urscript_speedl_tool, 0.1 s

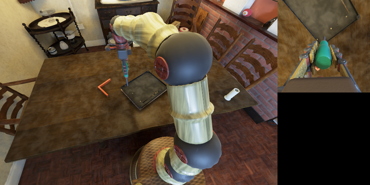R -86 525 551, 2 100 0, 7 0 -100, 34. Base. Camera 1536, 0 82 57, 100 0 0

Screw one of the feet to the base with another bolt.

speedl(in_tool([-0.105, -0.032, -0.002, 0.07, -0.04, 0.04]), a=5)
rq_move(255)
set_base([0.000, 0.000, 0.00])
